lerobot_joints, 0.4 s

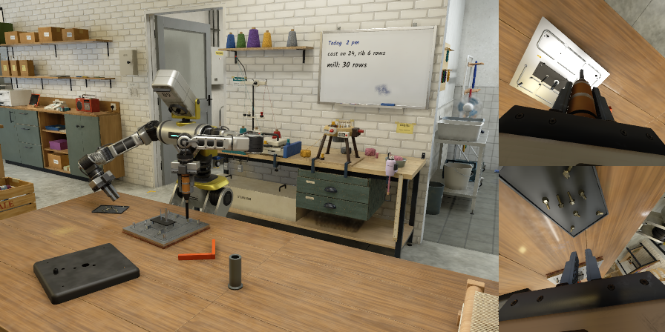R joints 55 41 -57 91 100 -86 -52, 425 -112 79, -25 56 -79, -97 -13 21, 14. L joints 99 69 -93 120 96 -94 72, 370 283 171, 0 0 -100, -36 93 0, 36. Torso joints 346. Base. Camera 1592 1381 666, -82 -52 -24, -54 84 0
{"right_j1.pos": 54.9, "right_j2.pos": 40.8, "right_j3.pos": -57.3, "right_j4.pos": 91.4, "right_j5.pos": 100.3, "right_j6.pos": -86.1, "right_j7.pos": -51.5, "right_grip.pos": 13, "left_j1.pos": 99.4, "left_j2.pos": 69.1, "left_j3.pos": -92.7, "left_j4.pos": 119.8, "left_j5.pos": 96.0, "left_j6.pos": -93.9, "left_j7.pos": 71.9, "left_grip.pos": 33, "t1.pos": 345.9, "forward.pos": 0.0, "left.pos": 0.0, "turn_left.pos": 0.0}

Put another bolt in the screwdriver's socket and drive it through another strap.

{"right_j1.pos": 56.3, "right_j2.pos": 41.2, "right_j3.pos": -58.1, "right_j4.pos": 92.9, "right_j5.pos": 97.0, "right_j6.pos": -89.3, "right_j7.pos": -65.5, "right_grip.pos": 13, "left_j1.pos": 99.5, "left_j2.pos": 69.1, "left_j3.pos": -92.6, "left_j4.pos": 119.8, "left_j5.pos": 96.1, "left_j6.pos": -94.0, "left_j7.pos": 71.9, "left_grip.pos": 0, "t1.pos": 346.0, "forward.pos": 0.0, "left.pos": 0.0, "turn_left.pos": 0.0}
